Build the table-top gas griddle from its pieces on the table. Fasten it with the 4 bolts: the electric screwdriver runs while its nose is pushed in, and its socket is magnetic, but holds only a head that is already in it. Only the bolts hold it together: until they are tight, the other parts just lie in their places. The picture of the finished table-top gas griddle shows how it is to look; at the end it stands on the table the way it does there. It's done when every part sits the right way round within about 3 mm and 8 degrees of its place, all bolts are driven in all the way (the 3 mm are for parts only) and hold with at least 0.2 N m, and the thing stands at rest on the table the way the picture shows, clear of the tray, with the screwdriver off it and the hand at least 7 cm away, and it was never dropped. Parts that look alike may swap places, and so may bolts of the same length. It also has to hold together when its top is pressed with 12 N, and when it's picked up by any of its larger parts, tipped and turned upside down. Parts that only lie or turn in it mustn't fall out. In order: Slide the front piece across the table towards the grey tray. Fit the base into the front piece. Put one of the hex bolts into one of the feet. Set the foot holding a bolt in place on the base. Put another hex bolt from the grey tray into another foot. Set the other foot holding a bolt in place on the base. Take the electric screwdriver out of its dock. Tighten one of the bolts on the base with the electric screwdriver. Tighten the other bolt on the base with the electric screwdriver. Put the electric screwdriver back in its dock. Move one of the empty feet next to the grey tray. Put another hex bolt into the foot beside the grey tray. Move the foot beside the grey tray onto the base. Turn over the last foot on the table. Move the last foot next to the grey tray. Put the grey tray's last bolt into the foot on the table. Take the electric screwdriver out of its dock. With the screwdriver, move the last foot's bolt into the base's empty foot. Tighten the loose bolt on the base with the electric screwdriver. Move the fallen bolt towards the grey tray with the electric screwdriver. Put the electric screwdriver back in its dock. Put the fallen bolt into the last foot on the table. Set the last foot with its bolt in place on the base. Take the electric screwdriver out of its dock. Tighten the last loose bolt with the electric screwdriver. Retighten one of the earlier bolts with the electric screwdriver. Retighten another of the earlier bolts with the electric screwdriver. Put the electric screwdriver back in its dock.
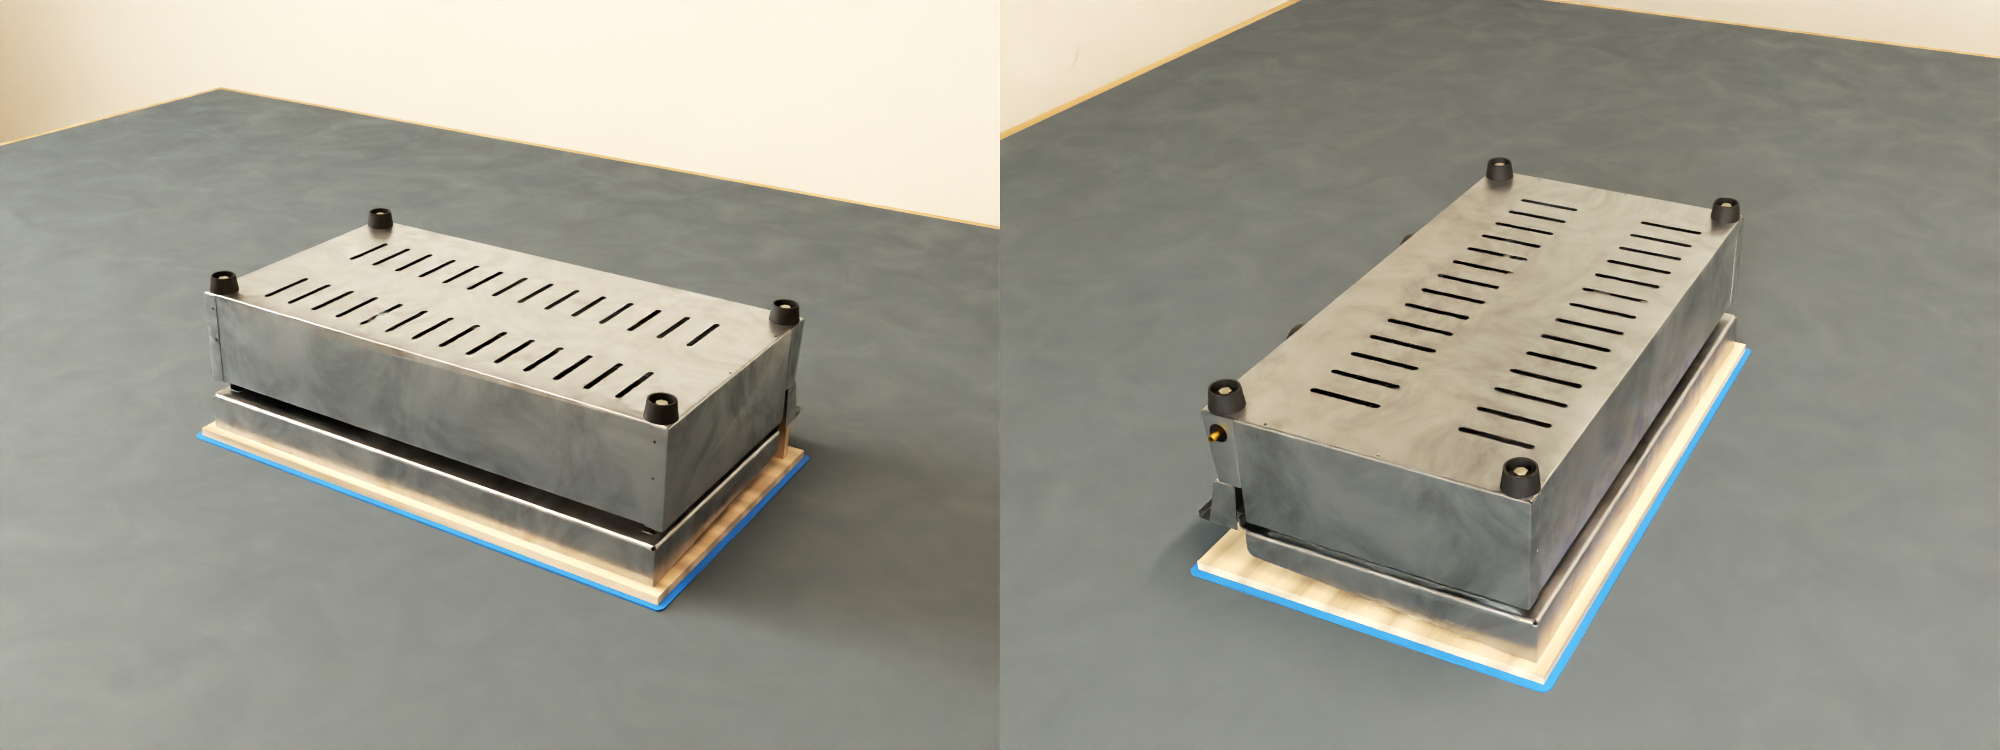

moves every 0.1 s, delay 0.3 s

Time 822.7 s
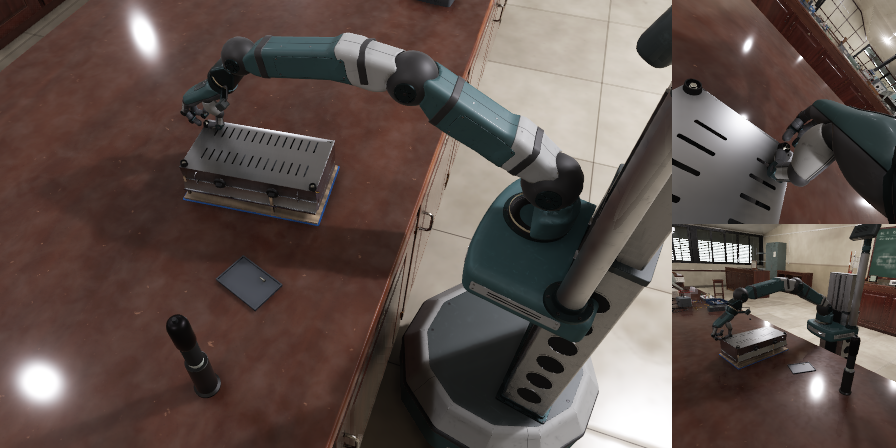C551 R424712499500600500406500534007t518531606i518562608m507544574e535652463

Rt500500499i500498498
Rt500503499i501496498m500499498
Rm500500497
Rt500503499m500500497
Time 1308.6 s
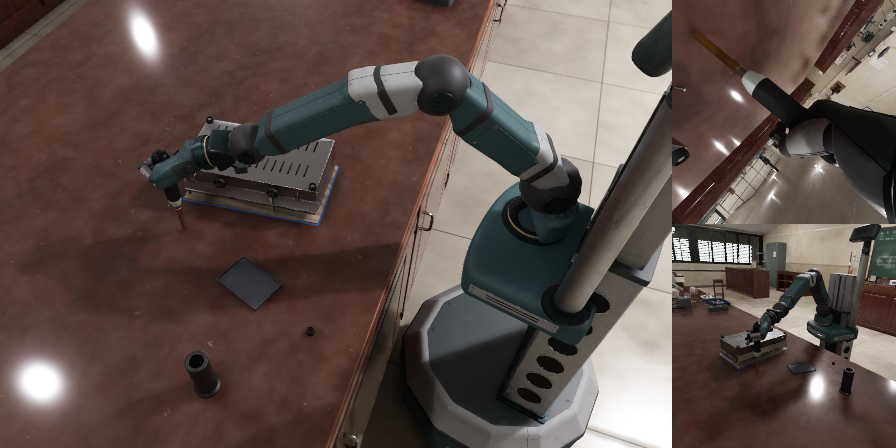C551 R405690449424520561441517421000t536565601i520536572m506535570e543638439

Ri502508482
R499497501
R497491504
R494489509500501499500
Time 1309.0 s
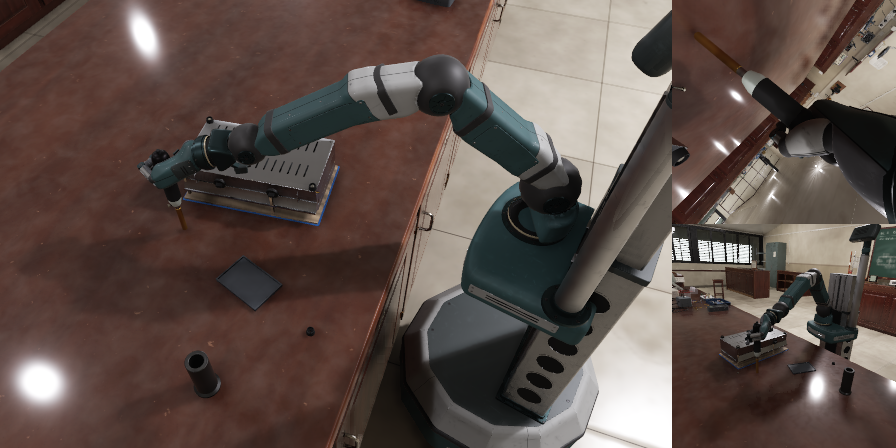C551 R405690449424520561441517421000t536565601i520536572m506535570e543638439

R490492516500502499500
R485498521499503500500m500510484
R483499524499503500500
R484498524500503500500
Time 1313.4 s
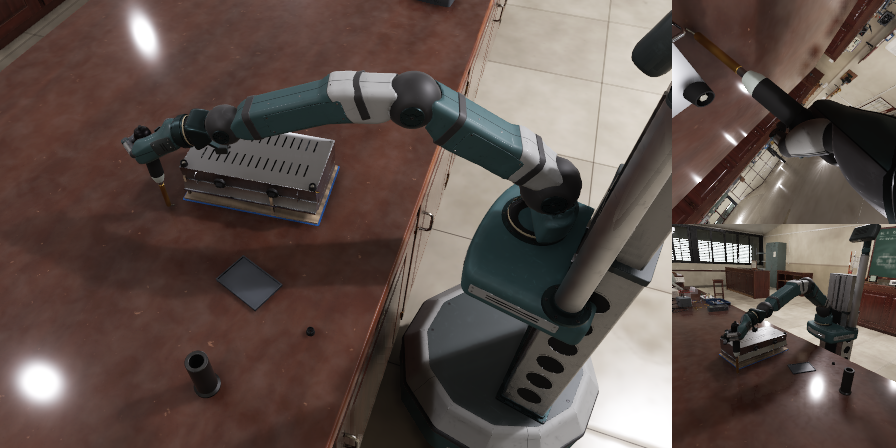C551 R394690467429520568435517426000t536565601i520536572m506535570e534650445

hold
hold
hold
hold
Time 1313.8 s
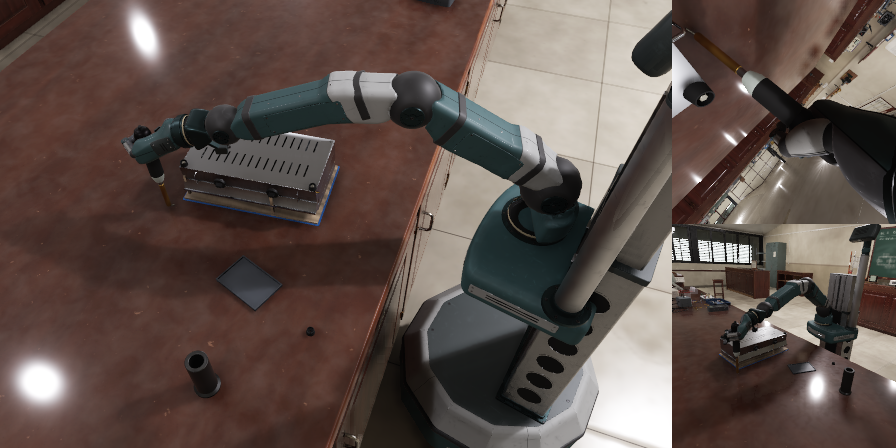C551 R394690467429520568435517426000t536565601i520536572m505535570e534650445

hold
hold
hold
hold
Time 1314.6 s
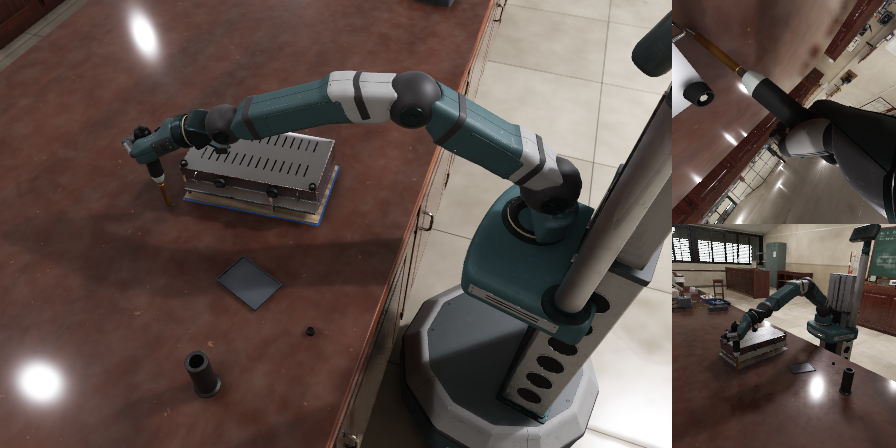C551 R394690467429520568435517426000t536565601i520536571m505535570e534650445

hold
hold
hold
hold
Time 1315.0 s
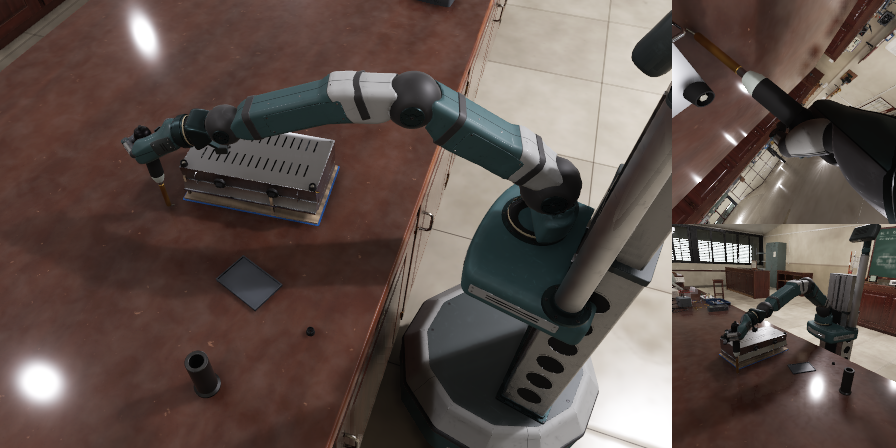C551 R394690467429520568435517426000t536565601i520536572m505535570e534650445

hold
Rm501510484
hold
hold
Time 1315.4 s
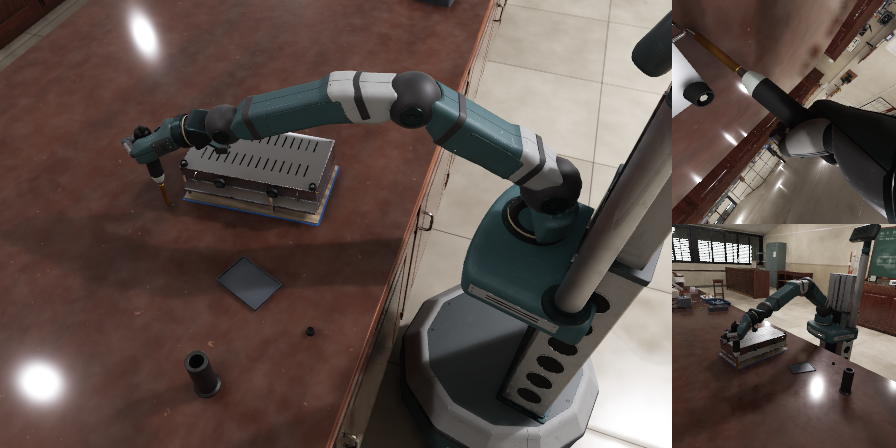C551 R394690467429520568435517426000t536565601i520536571m505535570e534650445

hold
hold
hold
hold
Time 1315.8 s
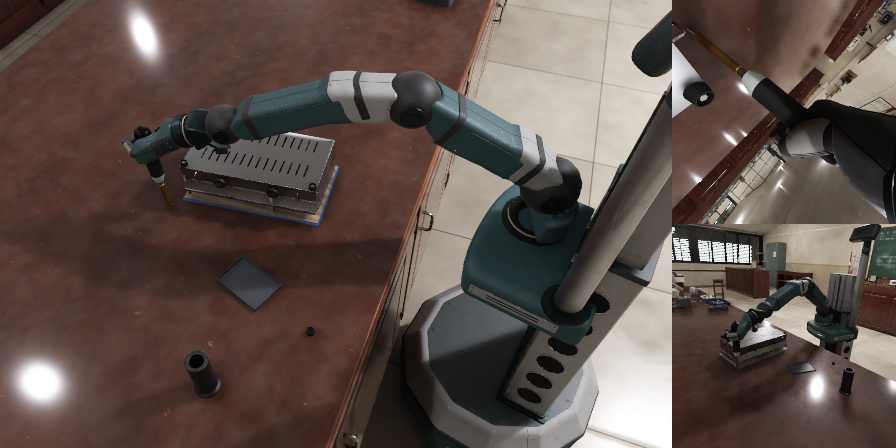C551 R394690467429520568435517426000t536565601i520536571m506535570e534650445

hold
hold
hold
hold
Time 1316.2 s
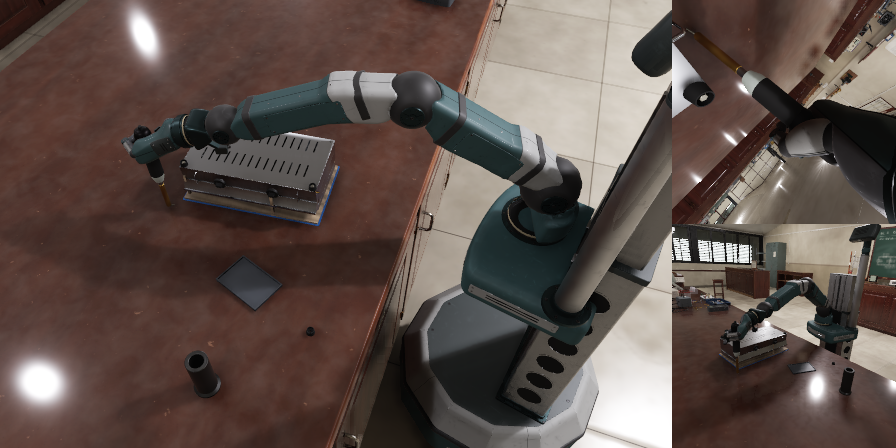C551 R394690467429520568435517426000t536565601i520536572m506535570e534650445

hold
hold
hold
hold
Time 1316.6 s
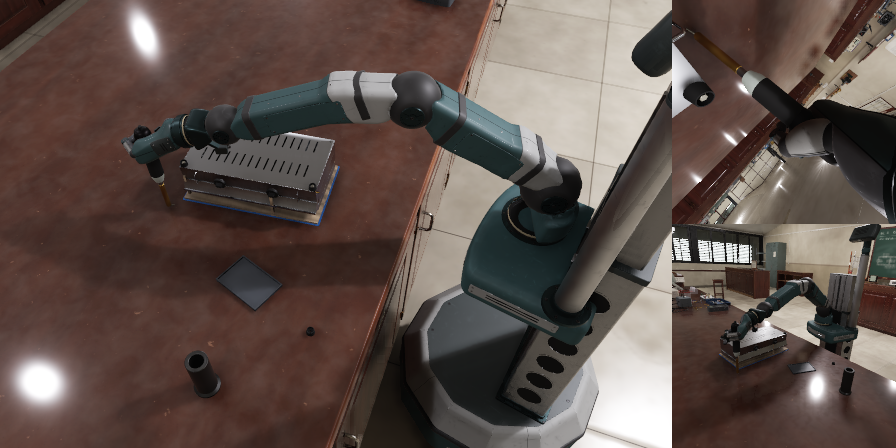C551 R394690467429520568435517426000t536565601i520536571m506535570e534650445

hold
hold
hold
hold
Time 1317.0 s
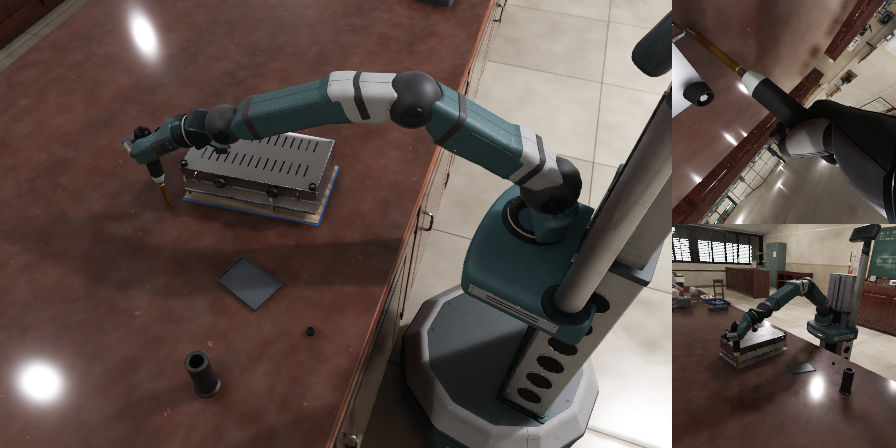C551 R394690467429520568435517426000t536565601i520536572m506535570e534650445

hold
hold
hold
hold
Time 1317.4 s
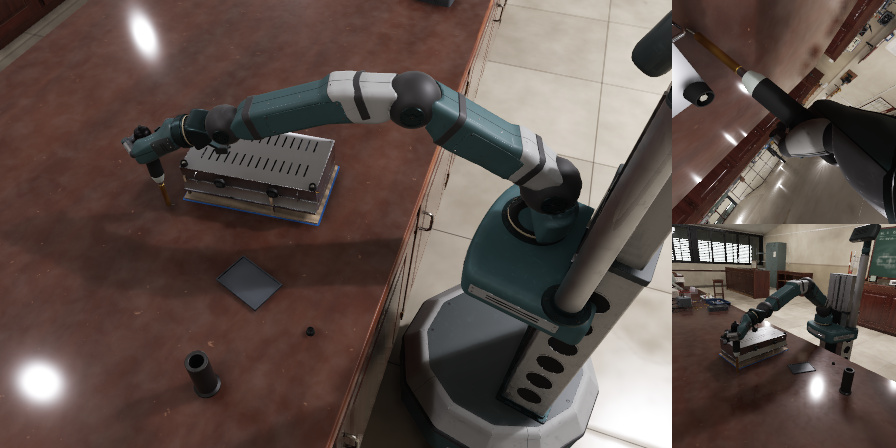C551 R394690467429520568435517426000t536565601i520536571m506535570e534650445

hold
Rm500510483
R502499495
R504499490499499500500
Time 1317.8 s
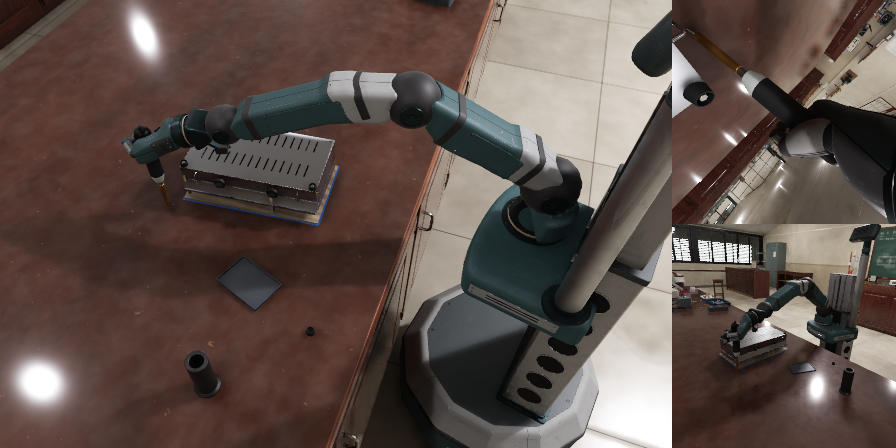C551 R394690467429520568435517426000t536565601i520536571m506535570e534650445

R505499486500498500500
R505500486
R504500486499498499500
R504499486499498499500
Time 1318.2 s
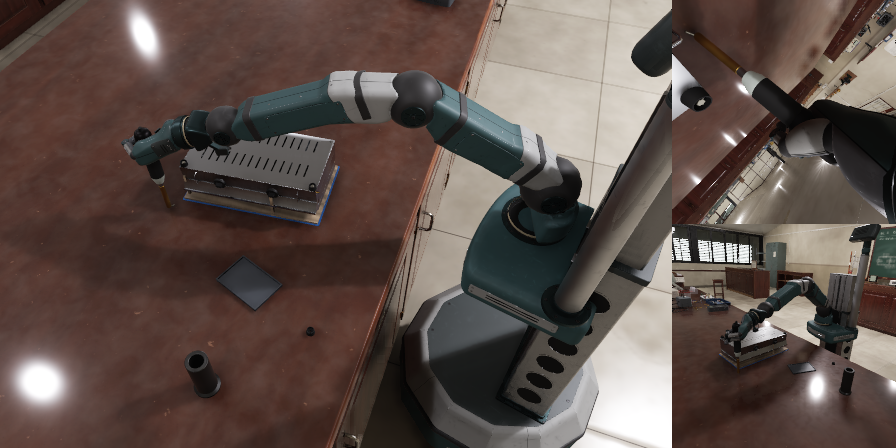C551 R395690464428520566436517425000t536565601i520536571m505535570e535649443

R505498485
R505499486500498500500
R505499486499498500500
R504499486499498499500
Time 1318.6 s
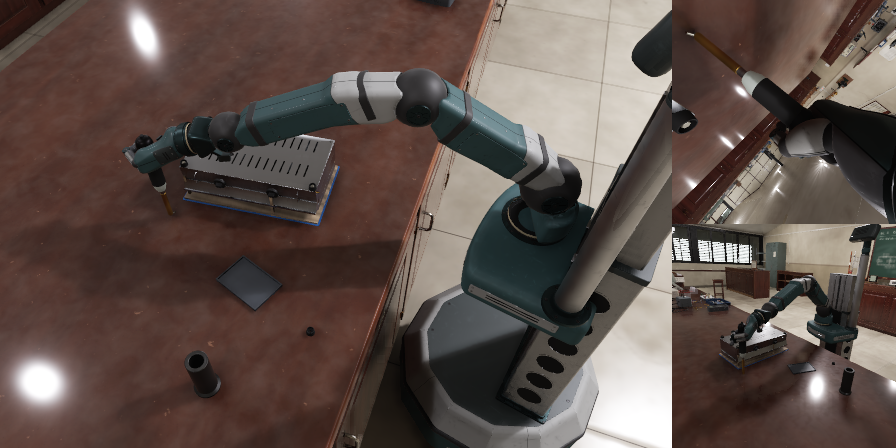C551 R396690458426520565438517424000t536565601i520536572m505535570e537646441

R505499486499498499500
R505500486500498500500m501510484
R504499486500498500500
R503499486
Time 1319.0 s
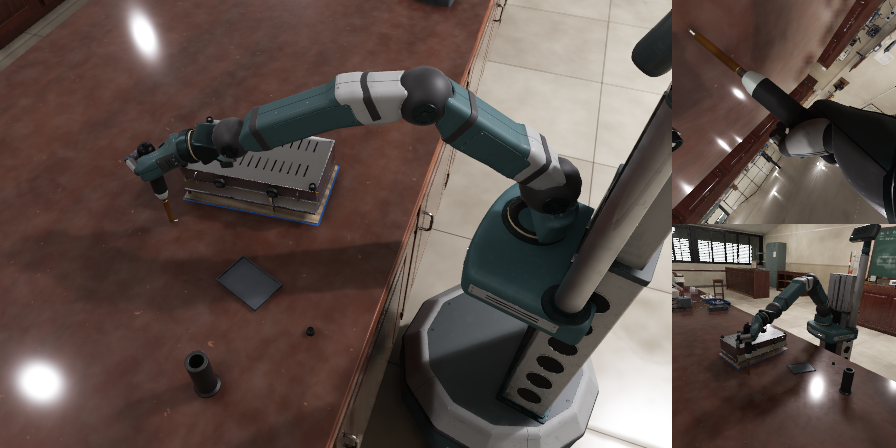C551 R398690453425521563439517422000t536565601i520536572m505535570e538644440

R504499486499498499500
R505499486499498499500
R505499485
R505499486500498500500
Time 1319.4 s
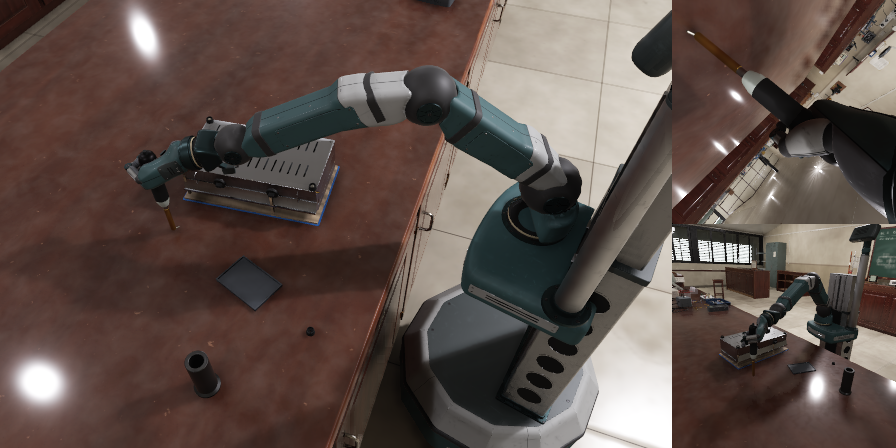C551 R399690448423520561442517421000t536565601i520536572m506535570e539643438

R505498486500498500500
R506499486499498500500
R505499485499498499500
R505500485500498499500
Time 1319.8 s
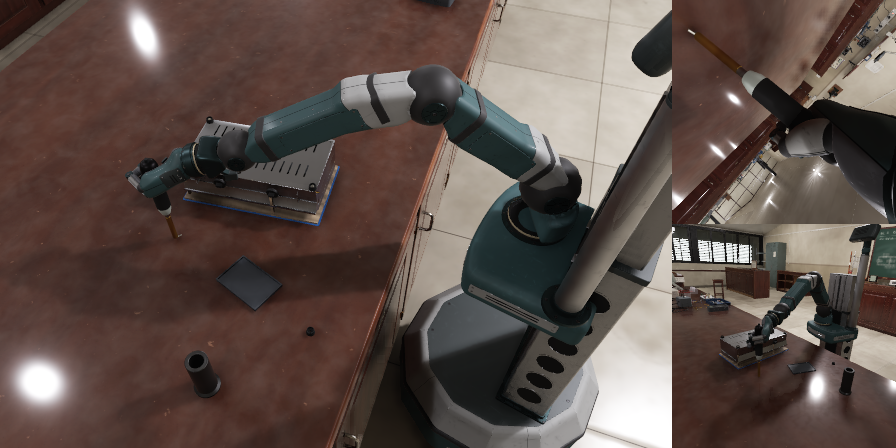C551 R401690442421520559444517419000t536565601i520536572m506535570e541641436

R505499486500498499500
R505498487499498500500
R504498486499498500500
R504500486500498499500
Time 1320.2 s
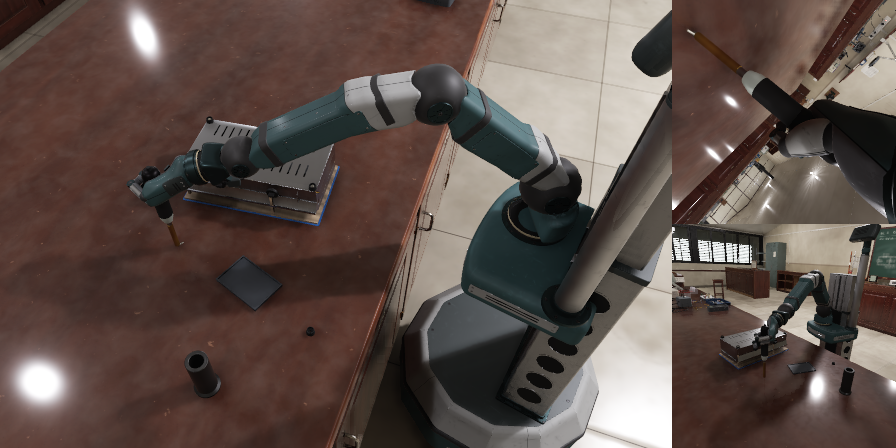C551 R403690435420520556447517417000t536565601i520536571m506535570e542640434

R504500486500498499500
R504499486500498500500
R503499490
R502500495499499499500
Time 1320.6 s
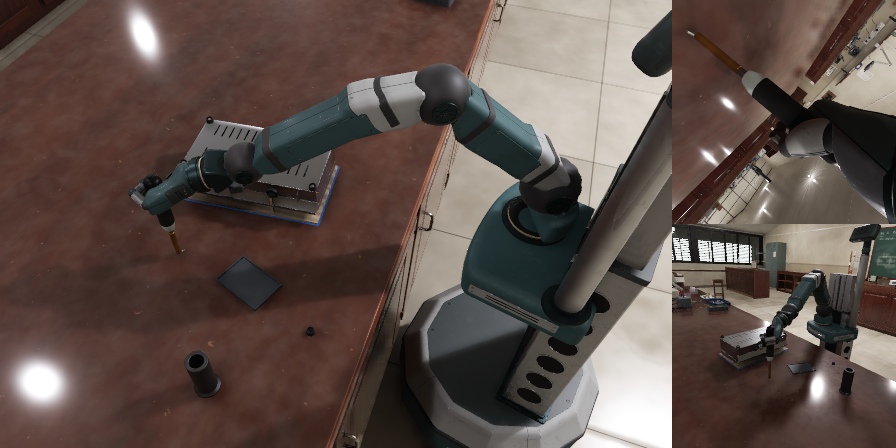C551 R405690430418520554449517416000t536565601i520536571m506535570e543638432

hold
hold
Rm500510484
hold
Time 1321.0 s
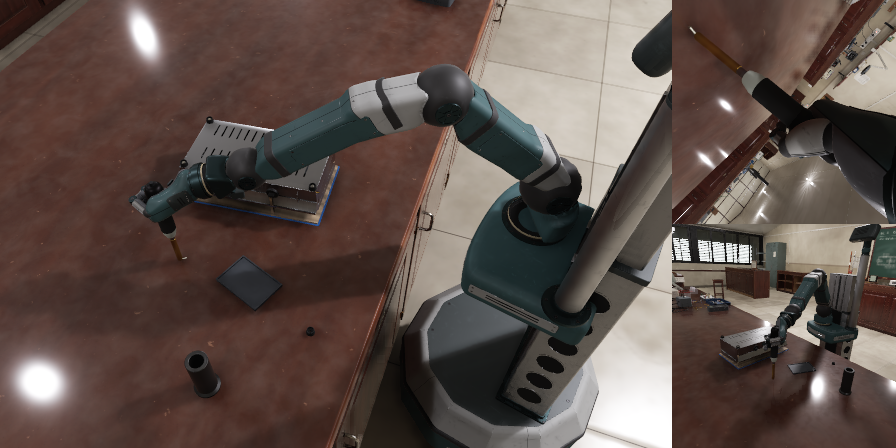C551 R405690427418521553450517415000t536565601i520536572m506535570e544638432

hold
hold
hold
hold
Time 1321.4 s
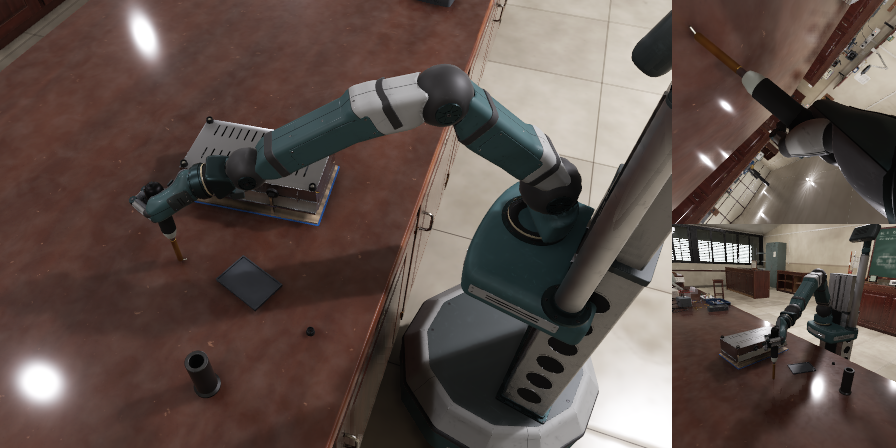C551 R405690427418521553450517415000t536565601i520536572m505535570e544638432

hold
hold
hold
hold
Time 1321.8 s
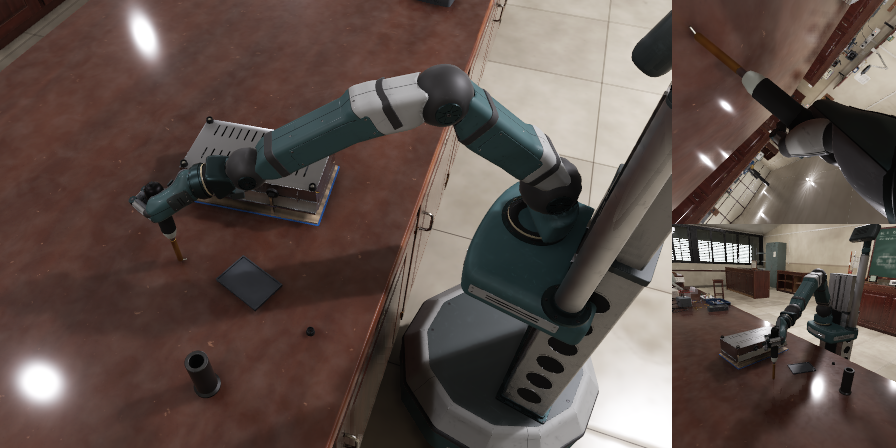C551 R405690427418521553450517415000t536565601i520536572m505535570e544638432

hold
hold
hold
hold
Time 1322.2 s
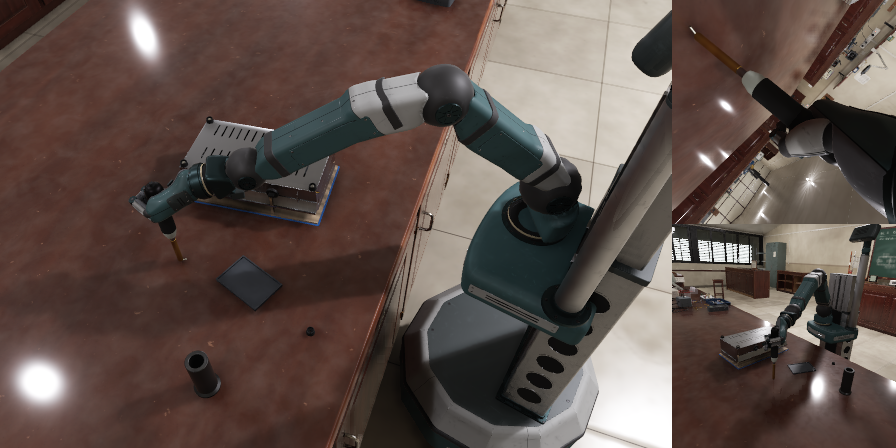C551 R405690427418521553450517415000t536565601i520536572m505535570e544638432

hold
hold
hold
hold
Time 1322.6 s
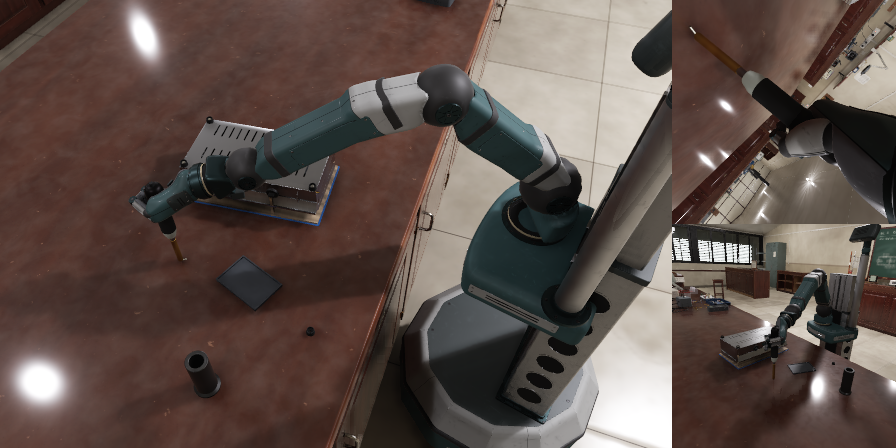C551 R405690427418521553450517415000t536565601i520536572m505535570e544638432

hold
hold
hold
hold
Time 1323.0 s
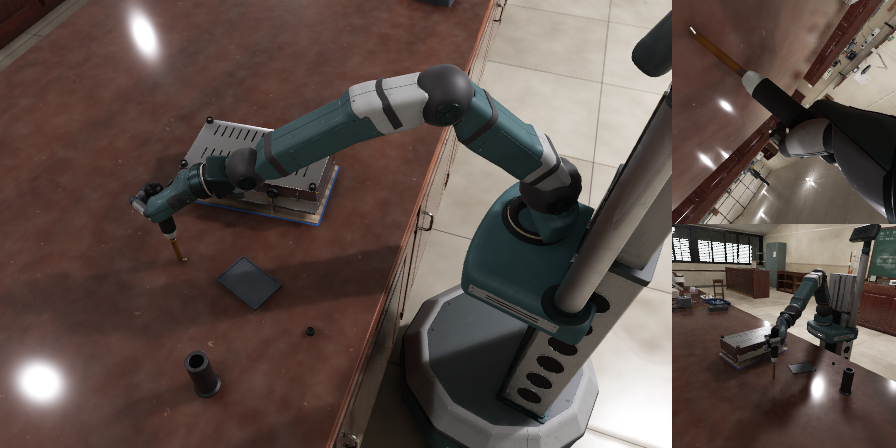C551 R405690427418521553450517415000t536565601i520536572m505535570e544638432

hold
hold
hold
Rm501510483
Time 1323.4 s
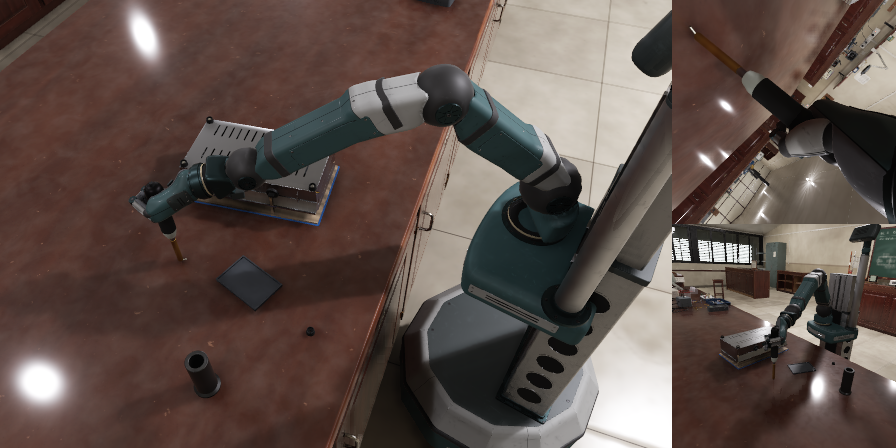C551 R405690427418521553450517415000t536565601i520536572m505535570e544638432

hold
hold
hold
hold
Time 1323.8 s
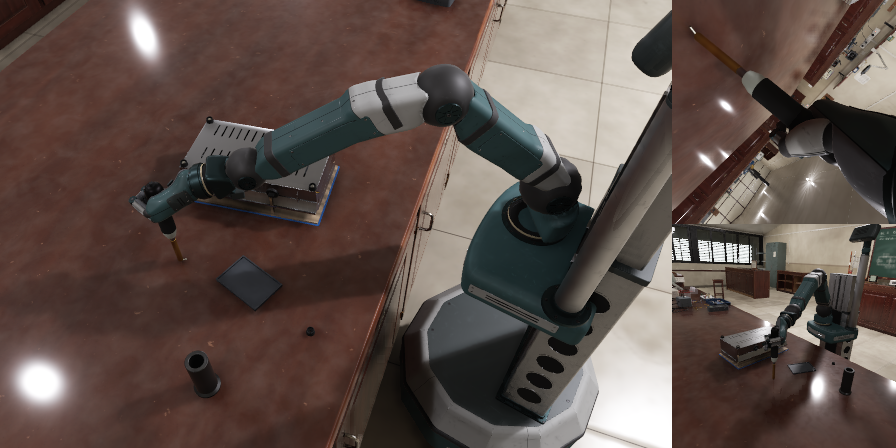C551 R405690427418521553450517415000t536565601i520536571m505535570e544638432

hold
hold
hold
hold
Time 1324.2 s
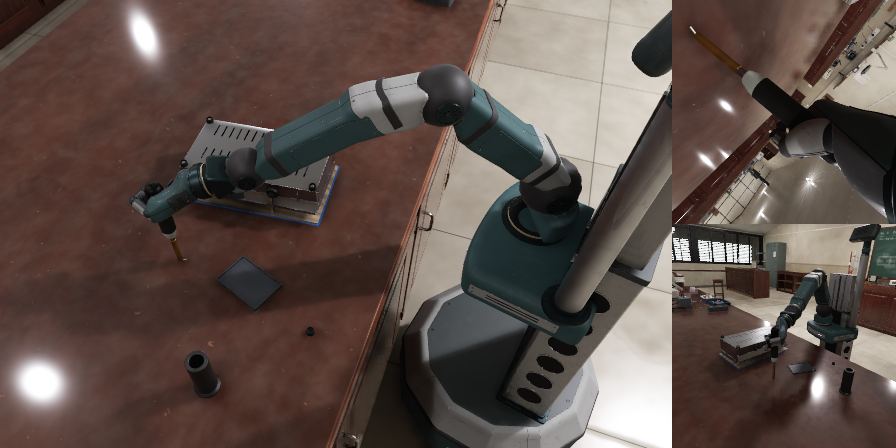C551 R405690427418521553450517415000t536565601i520536571m506535570e544638432

hold
hold
hold
hold
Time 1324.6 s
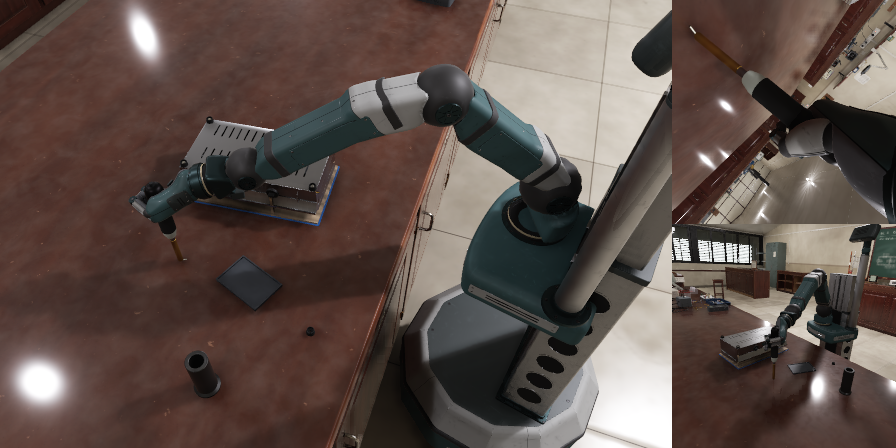C551 R405690427418521553450517415000t536565601i520536571m506535570e544638432

hold
hold
hold
hold
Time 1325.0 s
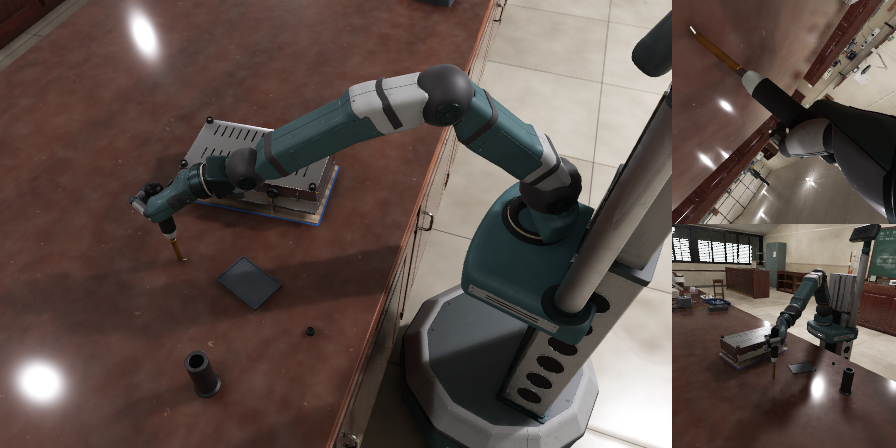C551 R405690427418521553450517415000t536565601i520536571m506535570e544638432

hold
Rm500510484
hold
hold
